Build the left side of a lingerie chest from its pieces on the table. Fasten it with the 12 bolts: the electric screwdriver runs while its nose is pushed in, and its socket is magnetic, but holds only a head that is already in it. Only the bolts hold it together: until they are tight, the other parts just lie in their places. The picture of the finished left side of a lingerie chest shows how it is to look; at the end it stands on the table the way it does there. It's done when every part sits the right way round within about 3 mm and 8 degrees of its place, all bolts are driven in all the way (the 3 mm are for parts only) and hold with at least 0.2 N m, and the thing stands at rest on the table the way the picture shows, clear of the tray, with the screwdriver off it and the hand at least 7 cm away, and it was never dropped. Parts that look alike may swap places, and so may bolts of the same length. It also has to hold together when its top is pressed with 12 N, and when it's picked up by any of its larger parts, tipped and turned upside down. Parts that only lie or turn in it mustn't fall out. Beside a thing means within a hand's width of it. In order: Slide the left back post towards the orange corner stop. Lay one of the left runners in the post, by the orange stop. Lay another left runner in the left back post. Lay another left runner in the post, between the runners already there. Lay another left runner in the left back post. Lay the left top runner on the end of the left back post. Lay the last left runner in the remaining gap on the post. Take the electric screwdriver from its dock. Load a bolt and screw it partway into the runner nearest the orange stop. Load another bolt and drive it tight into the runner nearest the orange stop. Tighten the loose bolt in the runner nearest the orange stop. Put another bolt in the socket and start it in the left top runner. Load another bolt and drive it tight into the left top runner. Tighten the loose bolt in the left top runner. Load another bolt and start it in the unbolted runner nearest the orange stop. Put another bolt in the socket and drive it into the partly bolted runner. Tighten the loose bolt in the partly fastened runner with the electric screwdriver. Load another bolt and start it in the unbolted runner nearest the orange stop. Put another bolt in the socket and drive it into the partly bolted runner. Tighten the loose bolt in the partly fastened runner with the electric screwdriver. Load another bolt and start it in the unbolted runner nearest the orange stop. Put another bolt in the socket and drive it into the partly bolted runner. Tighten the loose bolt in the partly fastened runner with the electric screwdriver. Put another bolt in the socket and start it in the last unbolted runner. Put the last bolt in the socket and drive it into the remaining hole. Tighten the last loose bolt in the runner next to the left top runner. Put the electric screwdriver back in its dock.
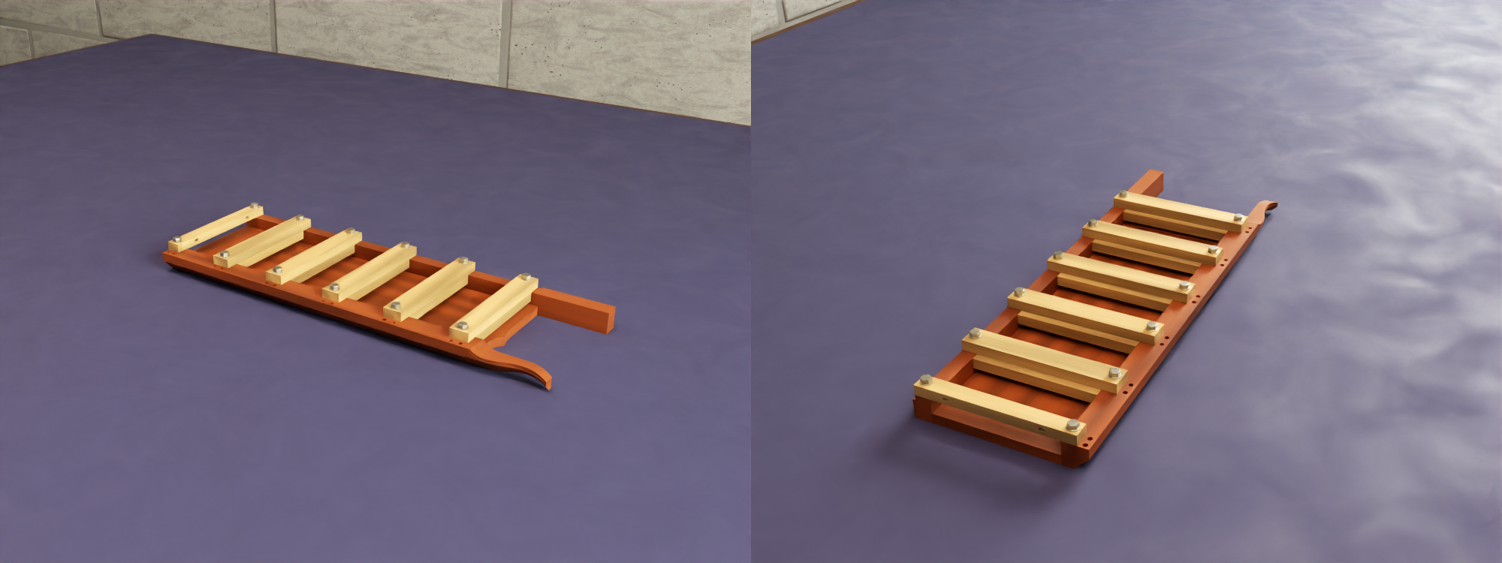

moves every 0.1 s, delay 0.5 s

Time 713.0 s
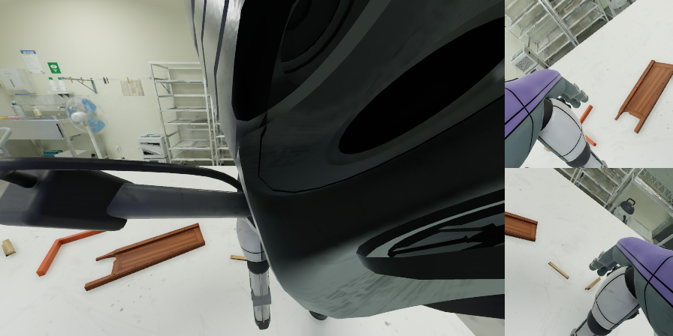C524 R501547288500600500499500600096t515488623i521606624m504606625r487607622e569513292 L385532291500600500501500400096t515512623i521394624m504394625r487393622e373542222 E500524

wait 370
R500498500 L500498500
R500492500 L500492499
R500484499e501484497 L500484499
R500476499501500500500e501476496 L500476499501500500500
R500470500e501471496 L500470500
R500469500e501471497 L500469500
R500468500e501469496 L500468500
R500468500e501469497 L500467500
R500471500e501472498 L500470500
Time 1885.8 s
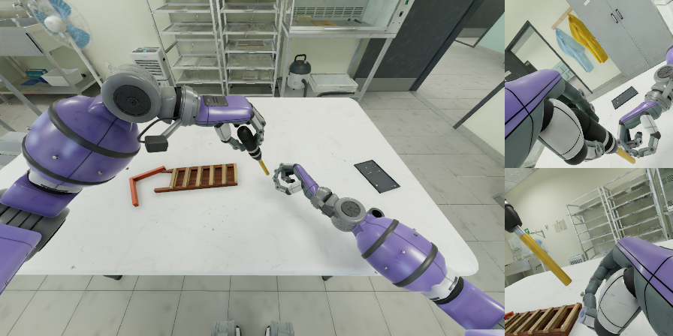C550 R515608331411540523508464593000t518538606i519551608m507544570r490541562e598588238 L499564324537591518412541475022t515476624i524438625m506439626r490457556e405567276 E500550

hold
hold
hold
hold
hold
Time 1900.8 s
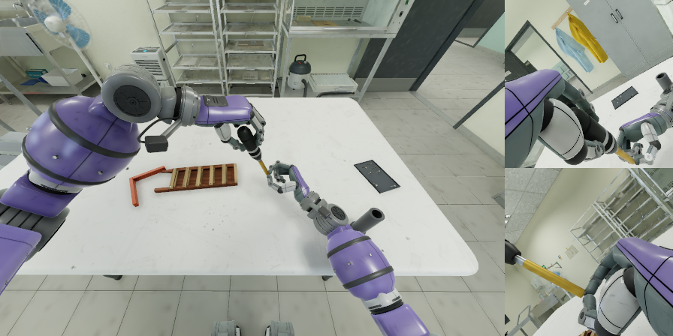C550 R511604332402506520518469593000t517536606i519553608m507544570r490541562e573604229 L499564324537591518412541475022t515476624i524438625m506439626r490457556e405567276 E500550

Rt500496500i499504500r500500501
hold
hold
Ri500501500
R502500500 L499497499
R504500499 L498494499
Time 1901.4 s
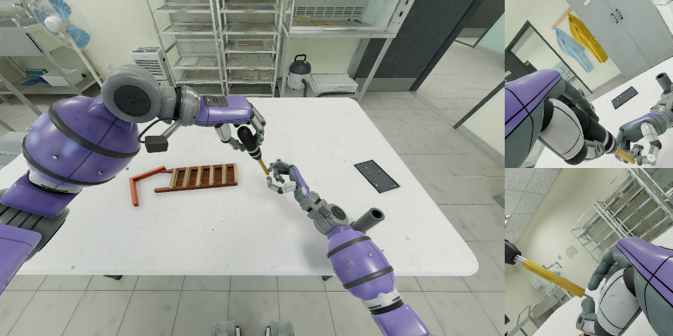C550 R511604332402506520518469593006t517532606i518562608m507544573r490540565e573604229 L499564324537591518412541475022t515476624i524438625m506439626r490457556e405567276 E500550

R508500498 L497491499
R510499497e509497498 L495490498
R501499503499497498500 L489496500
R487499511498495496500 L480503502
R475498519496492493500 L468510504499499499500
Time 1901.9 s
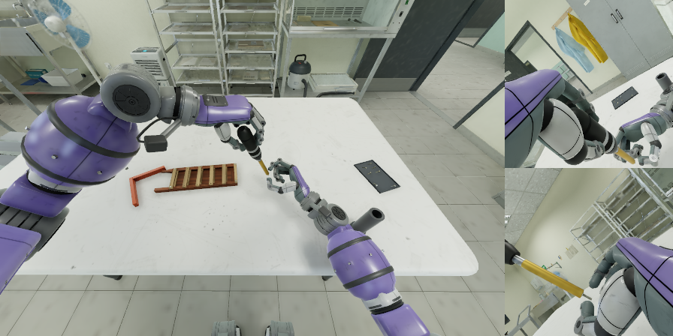C550 R511604332402506520518469593011t517529606i518565608m507544574r490540566e573604229 L499564324537591518412541475022t515476624i524438625m506439626r490457556e405567276 E500550

R469496522495489490500 L457512504499498499500
R469496522494487488500 L453511504499497499500
R470497521493487487500 L452510505499497500500
R470497521493488487500 L450511506499497500500e476489470
R470496520493488486500 L450511507499497499500
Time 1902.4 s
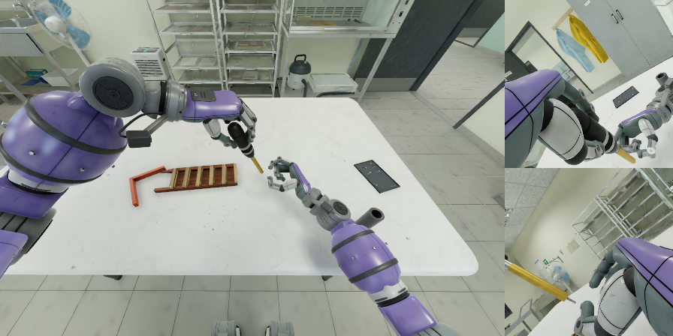C550 R508604335402511513510471595011t517529606i518565608m507544574r490540566e578601237 L490563324537591518412541474022t515476624i524438625m506439626r490457556e400565272 E500550

R471494519493488486500 L451510506499497499500
R472493520494489487500e488462551 L450508506498496500500
R473495518494491488500 L449508506498496500500
R476496516495492490500 L449509505499496499500
R479497514496494492500 L450513505499496499500
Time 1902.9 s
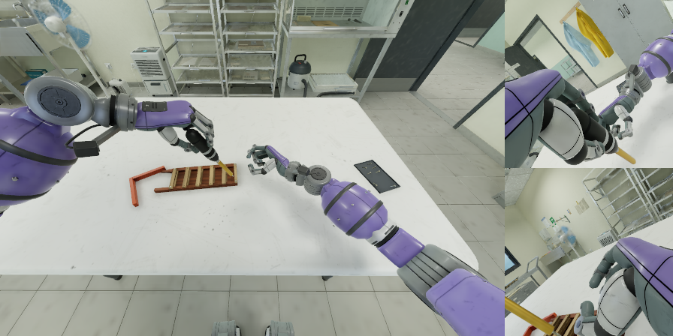C550 R492603345406532489483483597011t517529606i518565608m507544574r490540566e584587266 L465569327538591519415542469022t515476624i524438625m506439626r490457556e387562256 E500550

R482497511497495494500 L451515506499496500500
R488497507 L455520506498497500500
R495499503 L463524505498497500500
R500500501500500499500 L475525503499497500500
L485523502499497500500e501505496
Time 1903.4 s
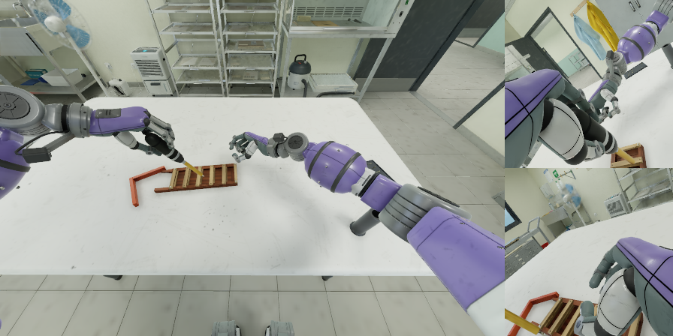C550 R480602352416545472467497594011t517529606i518565608m507544574r490540566e577574284 L442574329538590519417543463022t515476624i524438625m506439626r490457556e382558246 E500550

L494520501
L498516500
L500509499
hold
hold
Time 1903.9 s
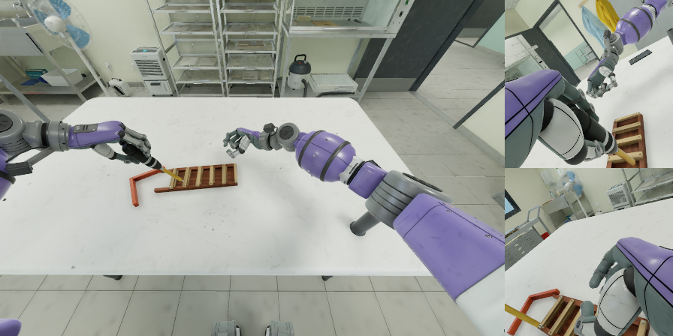C550 R477601355419549468463500593011t517529606i518565608m507544574r490540566e570570289 L423586332538591520420542457022t515476624i524438625m506439626r490457556e382560242 E500550

hold
hold
hold
hold
Lt501478494
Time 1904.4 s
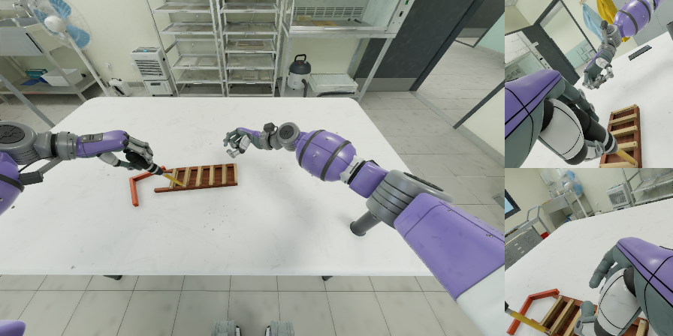C550 R477603354419549468464500593011t517529606i518565608m507544574r490540566e571573288 L423593331538591519420542457022t515476624i524438625m506439626r490457556e383564241 E500550

hold
hold
hold
hold
hold
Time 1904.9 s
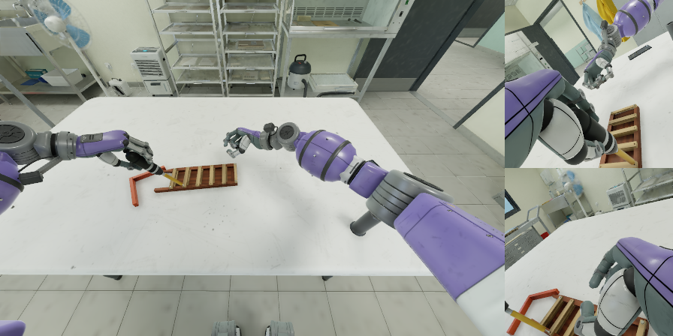C550 R477601355419549468463500593011t517529606i518565608m507544574r490540566e570570289 L422590332537591519420542456022t515476624i524438625m506439626r490457556e382562242 E500550

hold
hold
hold
hold
hold
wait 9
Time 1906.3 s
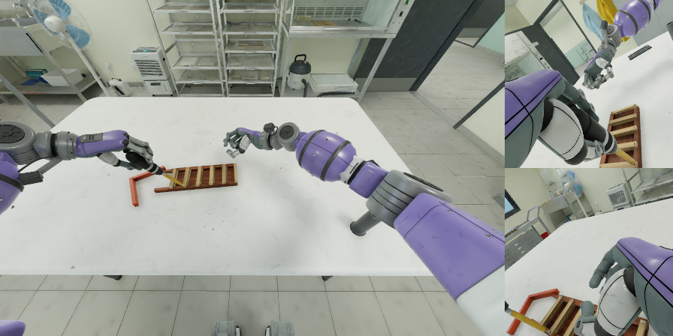C550 R476601355419549468463500593011t517529606i518565608m507544574r490540566e570570289 L422590332537591519420542456022t515476624i524438625m506439626r490457556e382562242 E500550

hold
hold
hold
hold
hold
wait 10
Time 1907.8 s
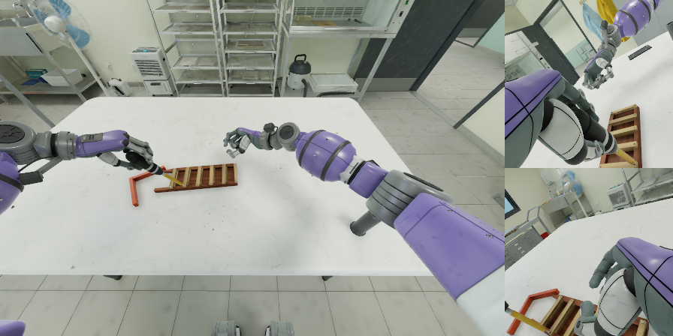C550 R476601355419549468463500593011t517529606i518565608m507544574r490540566e570570289 L422590332537591519420542456022t515476624i524438625m506439626r490457556e382562242 E500550

hold
L499499500
hold
hold
L499500501
L499502501
L500503500
L501502500
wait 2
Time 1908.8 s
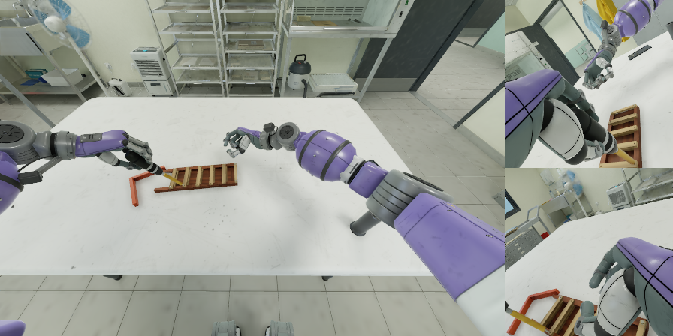C550 R477601355419549468463500593011t517529606i518565608m507544574r490540566e570570289 L422590332537591519420542456022t515476624i524438625m506439626r490457556e383562242 E500550

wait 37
L503498502499500502500
L510496506497500507500
L517493509495500511500
R500500500 L520493510494500512500
L521494510493500512500
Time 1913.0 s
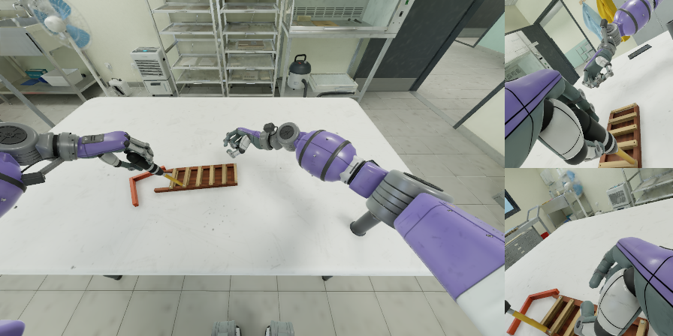C550 R476601355419549468463500593011t517529606i518565608m507544574r490540566e570570289 L422591332537591519420542456022t515476624i524438625m506439626r490457556e383562242 E500550

L521496510493500512500
L521496511494500512500
L519498511494500512500
L514498508496500509500
L507499504498499505500
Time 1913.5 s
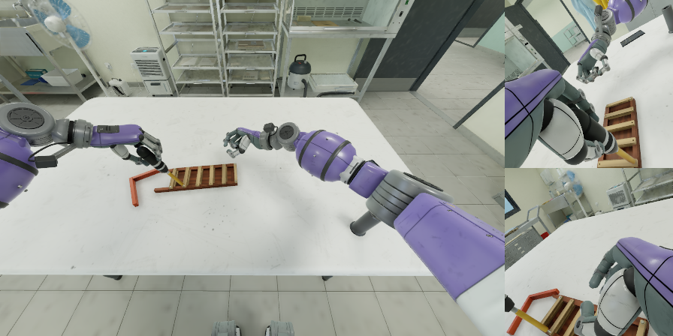C550 R476601355419549468463500593011t517529606i518565608m507544574r490540566e570570289 L429590336521597511415524454022t515476625i524438625m506439626r490457556e384560251 E500550

hold
L500499499500500500500
L500499500
hold
hold
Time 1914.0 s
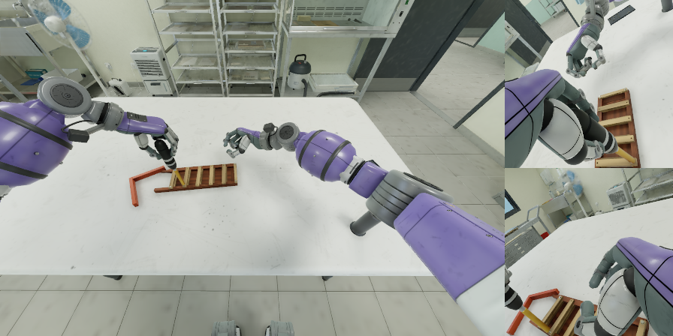C550 R477603354419549468464500593011t517529606i518565608m507544574r490540566e571573288 L437591339504600502412504452022t515476625i524438625m506439626r490457556e390562262 E500550

hold
hold
hold
hold
hold
hold
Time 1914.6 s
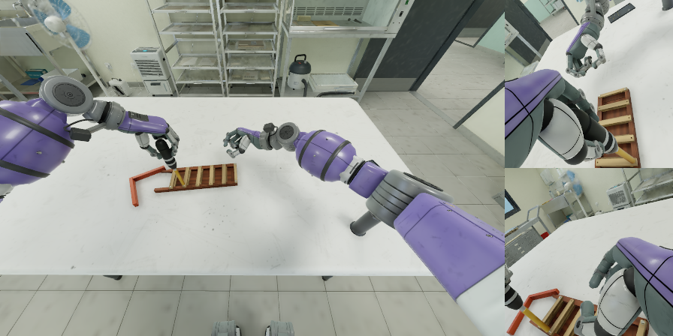C550 R477603354419549468464500593011t517529606i518565608m507544574r490540566e571573288 L437591339504600502412504452022t515476625i524438625m506439626r490457556e390562262 E500550

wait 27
L500500499
L500501499
hold
L500500500
L500501500
L500503500
L501503500
hold
hold
hold
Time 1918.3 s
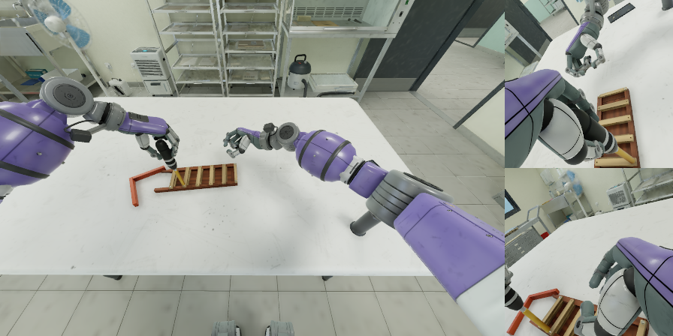C550 R476601355419549468463500593011t517529606i518565608m507544574r490540566e570570289 L436589340504600502412504452022t515476625i524438625m506439626r490457556e389560262 E500550

hold
hold
hold
hold
hold
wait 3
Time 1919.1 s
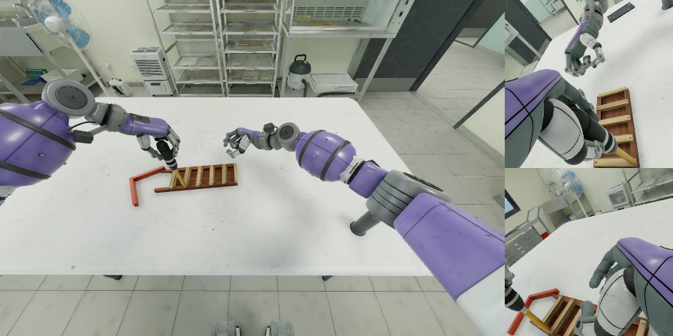C550 R476601355419549468463500593011t517529606i518565608m507544574r490540566e570570289 L437590340504600502412504452022t515475624i524438625m506439626r490457556e390560262 E500550

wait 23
L499502500
L499503500
L499505500
L500506500
L500507500
L501506500
L501506501
hold
L500505500
hold
hold
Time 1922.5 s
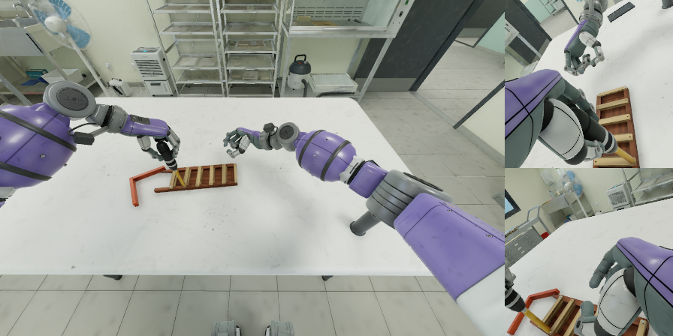C550 R476601355419549468463500593011t517529606i518565608m507544574r490540566e570570289 L436591340504600502413505452022t515475624i524438625m506439625r490457556e390560262 E500550

hold
hold
hold
hold
hold
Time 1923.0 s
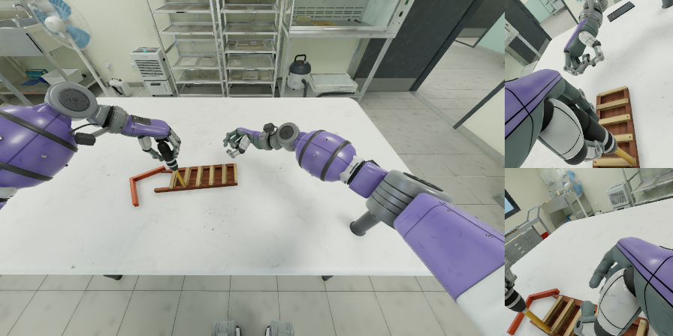C550 R476601355419549468463500593011t517529606i518565608m507544574r490540566e570570289 L437591340504600502413504452022t515475624i524438625m506439625r490457556e390560262 E500550

hold
hold
hold
hold
hold
